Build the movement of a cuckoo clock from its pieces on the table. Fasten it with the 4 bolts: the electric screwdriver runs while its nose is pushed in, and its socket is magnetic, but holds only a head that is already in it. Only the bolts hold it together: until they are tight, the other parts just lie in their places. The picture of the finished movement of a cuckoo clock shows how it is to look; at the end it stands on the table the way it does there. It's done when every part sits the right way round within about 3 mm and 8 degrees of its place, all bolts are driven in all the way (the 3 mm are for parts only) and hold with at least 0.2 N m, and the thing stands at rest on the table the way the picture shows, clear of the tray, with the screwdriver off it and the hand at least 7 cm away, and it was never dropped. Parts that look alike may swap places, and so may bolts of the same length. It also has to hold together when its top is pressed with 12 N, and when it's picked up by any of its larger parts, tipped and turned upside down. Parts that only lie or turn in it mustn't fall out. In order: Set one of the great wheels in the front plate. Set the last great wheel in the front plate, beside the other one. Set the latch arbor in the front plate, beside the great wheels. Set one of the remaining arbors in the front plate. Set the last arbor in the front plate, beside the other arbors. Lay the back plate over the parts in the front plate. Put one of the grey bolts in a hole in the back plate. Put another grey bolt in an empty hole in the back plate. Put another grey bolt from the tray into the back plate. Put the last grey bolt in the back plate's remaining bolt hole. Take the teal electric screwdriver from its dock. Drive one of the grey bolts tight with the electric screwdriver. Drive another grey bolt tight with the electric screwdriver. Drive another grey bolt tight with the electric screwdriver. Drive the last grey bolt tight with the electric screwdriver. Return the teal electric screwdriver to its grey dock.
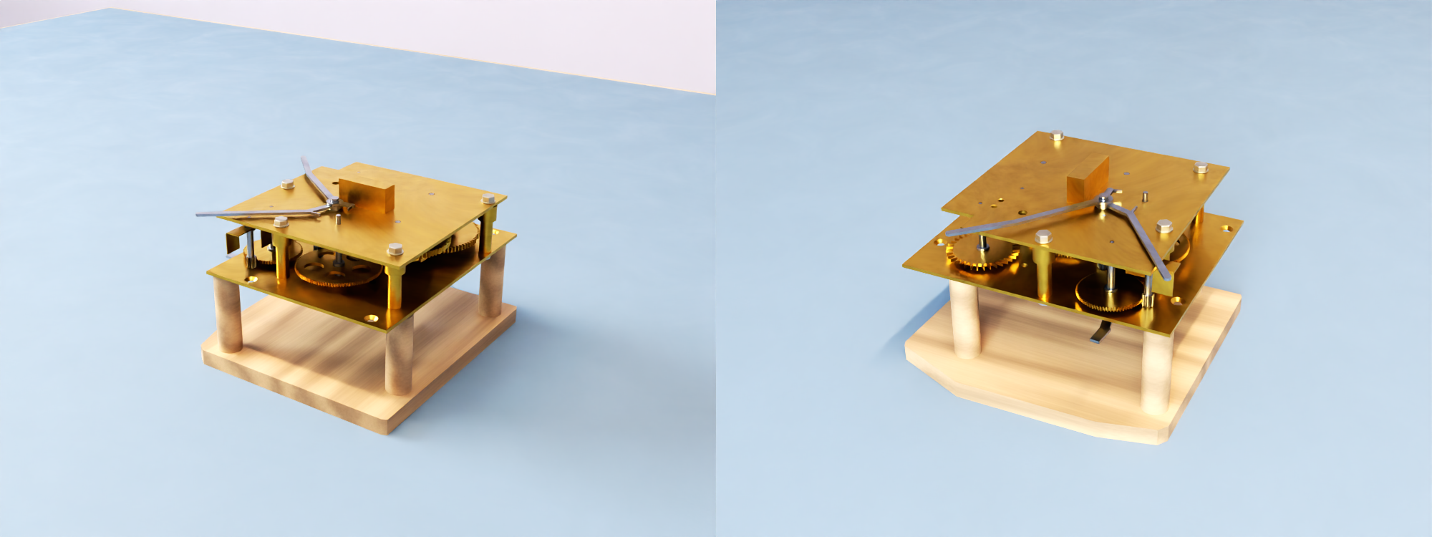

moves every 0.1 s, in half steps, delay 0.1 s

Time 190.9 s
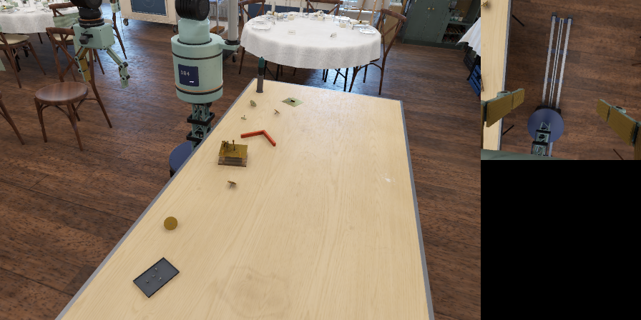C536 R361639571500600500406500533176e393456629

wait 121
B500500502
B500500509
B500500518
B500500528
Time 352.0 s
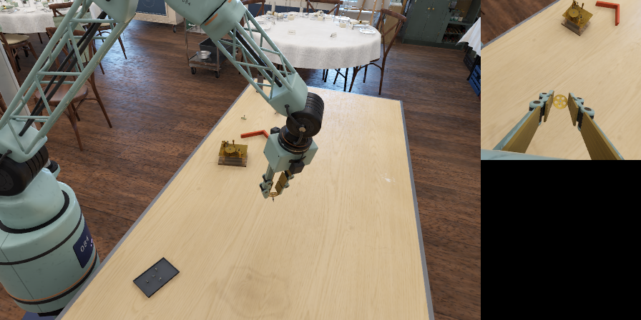C536 R528673452485594530593503537039e453512427

R465498605516506513500
R465498605515506511500
R465500602515506511500
R465500602516506510500
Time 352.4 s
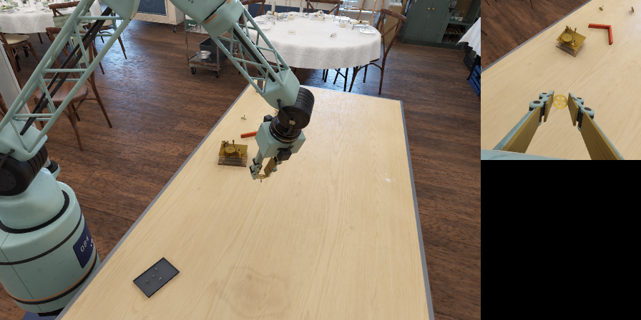C536 R520673474480590538594507534039e453513436

R467500604516506510500
R467500604515506511500
R468502602513506510500
R467502604513506510500
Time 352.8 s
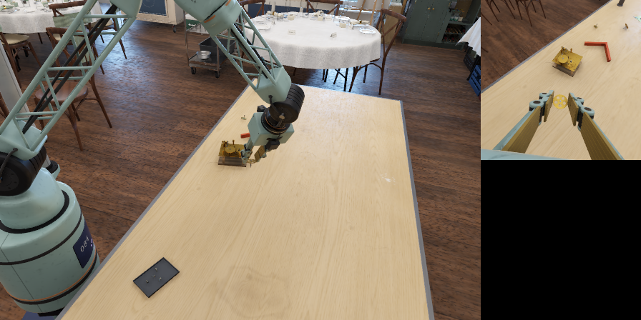C536 R513673497475585546595511530039e453514445

R465504602513506510500
R467506604512504508500
R468510605512504508500
R467514604512504508500
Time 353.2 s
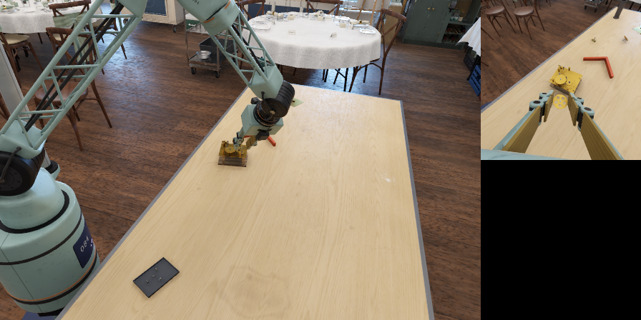C536 R505674519471580552595515528039e454517456

R467516598511504507500
R469518594509504505500
R472518586509504505500
R478520568
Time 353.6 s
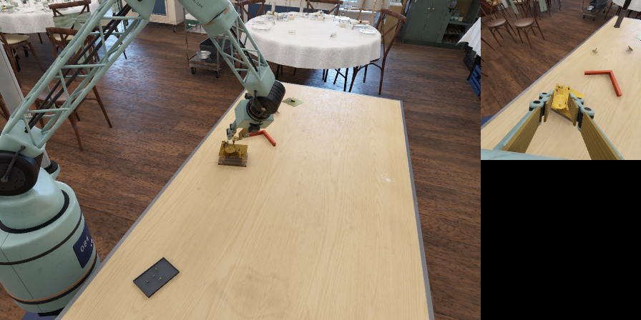C536 R498678540469576557594519527039e454521467

R486520546505504503500
R492514522
hold
hold
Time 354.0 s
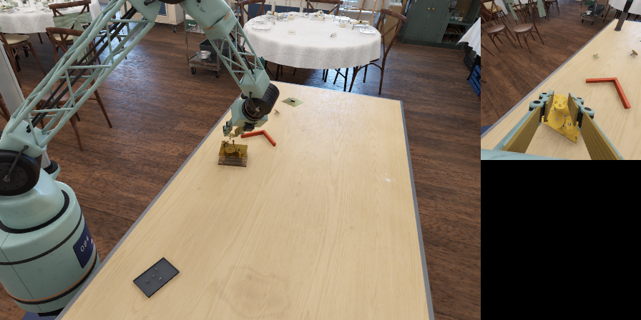C536 R495681549468574559594520526039e456524471

hold
R501500502
hold
hold
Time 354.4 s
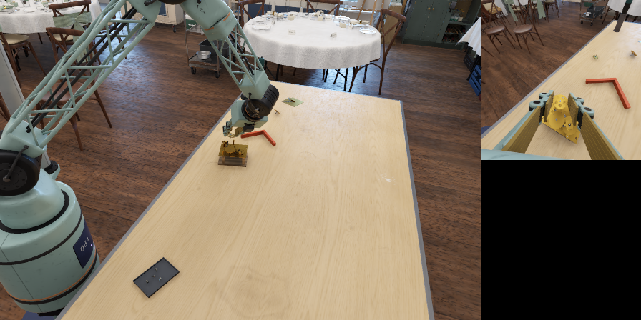C536 R496681549468574559594520526039e456524471

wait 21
R500502500
R500518503
R499536506
R501544504502500499500
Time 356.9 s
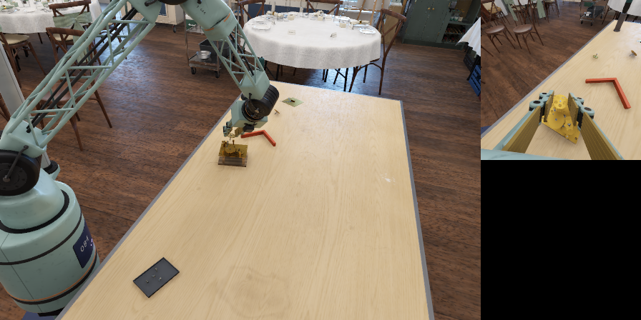C536 R496684549468574559594520526039e457526472

R501536502
R500520500500502497500
hold
hold
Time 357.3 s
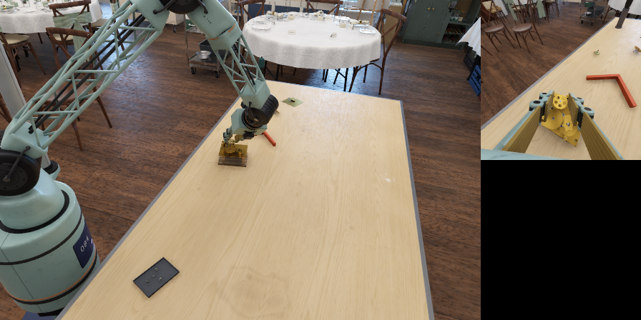C536 R496690549469574560595519526039e460529473

hold
hold
hold
hold
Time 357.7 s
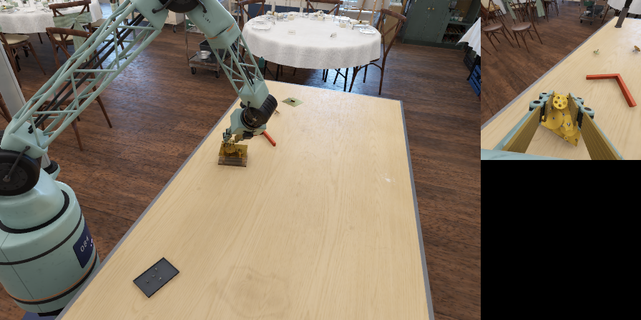C536 R496690549469574560595518526039e460529473

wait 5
R500500500498500501500
hold
hold
hold
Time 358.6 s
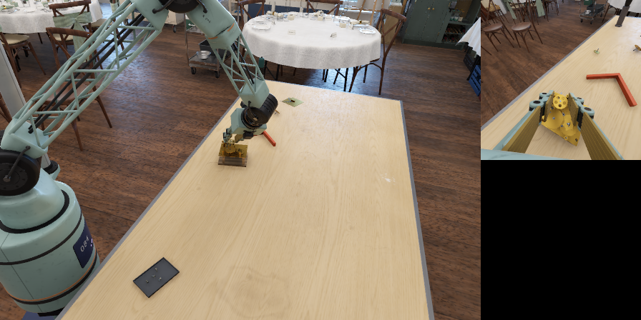C536 R496690549469574559595519526039e460529473

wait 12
R500502500
R500506500
R500512500
R500510500
R500506500
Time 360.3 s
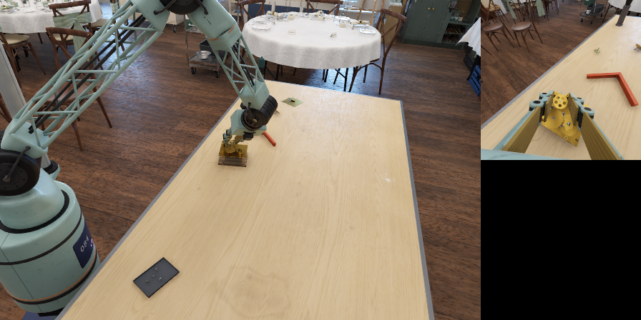C536 R496692549468574559595519526039e461530474

hold
hold
hold
hold
hold
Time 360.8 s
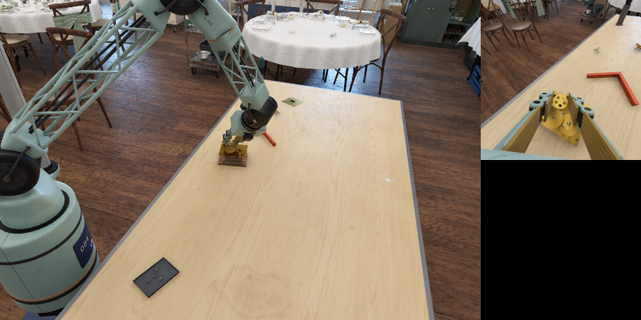C536 R496692549469574559595519526039e461530474

hold
hold
hold
hold
hold
hold
hold
hold
R500502500
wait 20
R500500500500500500514
R500500500500500500505
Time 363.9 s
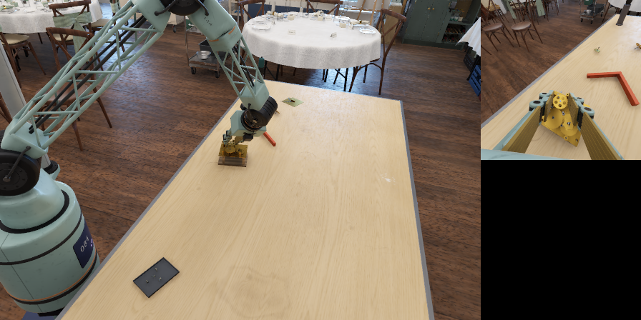C536 R496692549469574559595519526039e461530474

hold
hold
hold
hold
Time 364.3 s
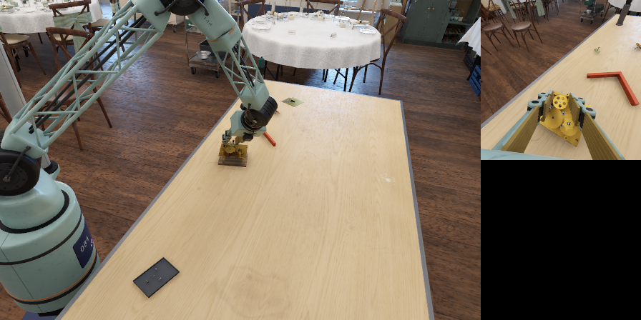C536 R496692549469574559595519526044e461530474

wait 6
R500496500
R500490500
R500486500
R500490500
hold
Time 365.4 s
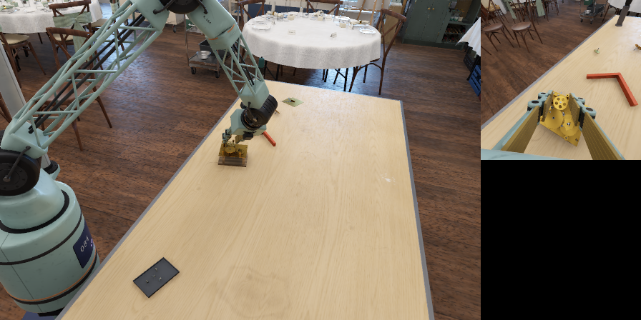C536 R496690549469574559595519526044e460529473

hold
hold
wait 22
R500490500499500498500
R498468501493498495500
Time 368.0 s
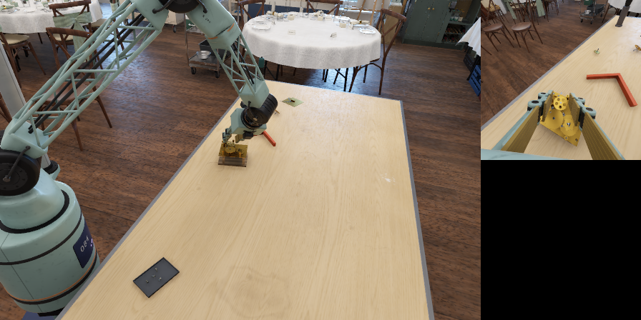C536 R496690549469574559595519526044e459528473

R497446503484496490465
R495434507470496483500
R492436512461494478500
R487444522457492476500
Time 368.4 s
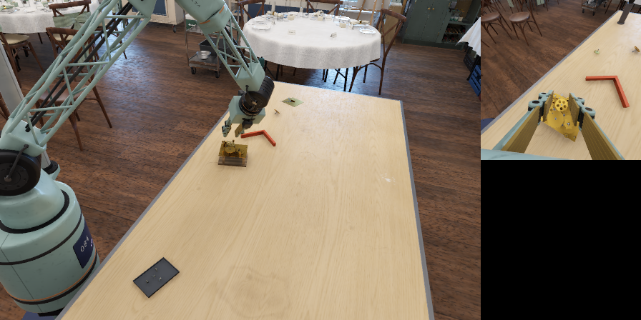C536 R495678550475584547596514526028e444515477

R485466528455492475500
R481496537455492475500
R481524537455492475500
R488550526454492476500
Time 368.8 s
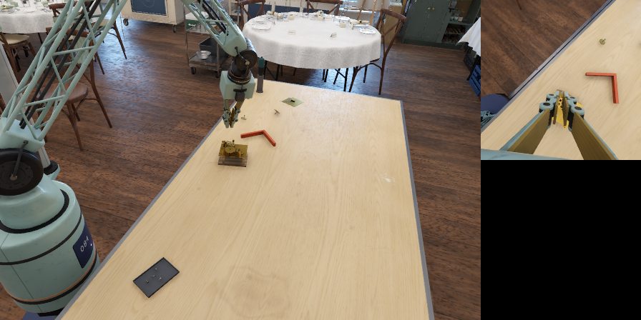C536 R492674556489598518596506528009e429511491

R493560516457492476500
R498560510465494480500
R498546507476496486500
R500524503488498492500
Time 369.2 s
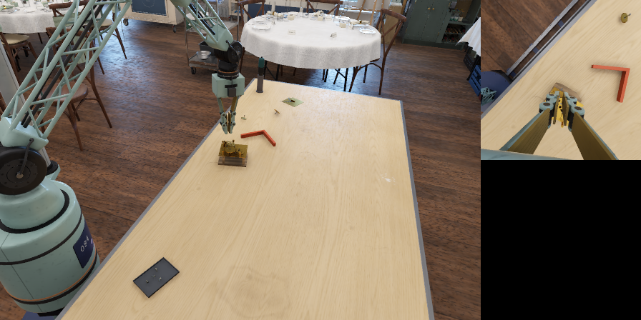C536 R491685559502599490595501532009e427520508

R500508500
hold
hold
hold
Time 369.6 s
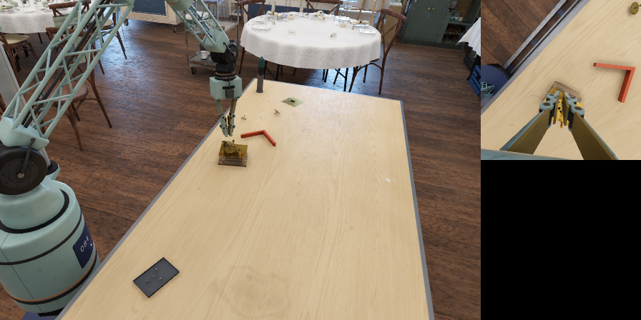C536 R491687559504599487595500533009e427521509

hold
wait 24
R505502491502500506500
R510506478504498515500
R517508467504498523500
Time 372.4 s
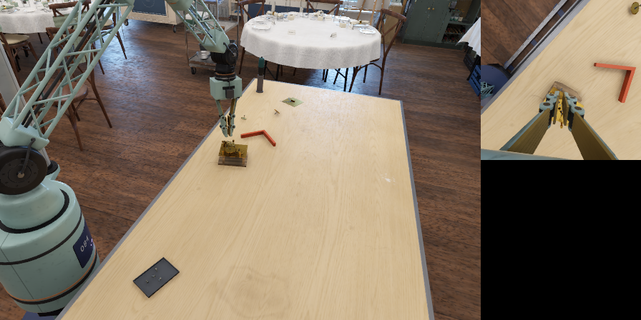C536 R491687558502599488594502533009e429521507

R519510466506498529500
R517510470507498528500
R515510477507498520500
R507508486503498510500
